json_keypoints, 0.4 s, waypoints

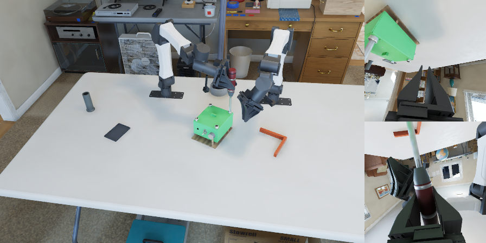R 328 85 256, 17 95 -25, -98 18 2, 33. L 435 147 163, 33 -56 -76, 87 50 0, 14. Camera 1448 96 979, -75 -17 -64, -18 98 -5
{"right": {"points": [307.8, -29.4, 286.6, 354.1, 80.3, 256.0, 301.5, 89.7, 256.9]}, "left": {"points": [395.8, 214.7, 253.8, 449.6, 155.6, 162.7, 420.0, 138.7, 162.5]}}

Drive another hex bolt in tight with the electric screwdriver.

{"right": {"points": [308.6, -28.6, 283.7, 350.1, 81.8, 252.6, 307.4, 89.6, 253.6]}, "left": {"points": [395.9, 214.6, 253.7, 449.6, 155.6, 162.4, 420.0, 138.7, 162.3]}}
